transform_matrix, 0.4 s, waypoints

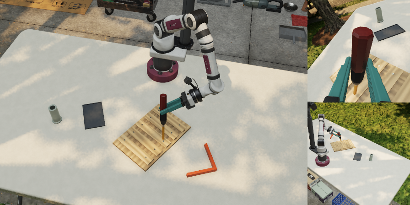R 390 80 167, 41 -82 -39, -88 -25 -41, 28. Camera 1216 227 1241, -62 -14 -77, -23 97 1
matrix: -0.241 -0.878 0.413 0.390 -0.513 -0.246 -0.822 0.080 0.824 -0.411 -0.391 0.167; gripper: 0.028

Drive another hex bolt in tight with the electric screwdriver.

matrix: -0.079 -0.939 0.335 0.397 -0.461 -0.264 -0.847 0.102 0.884 -0.221 -0.412 0.199; gripper: 0.000
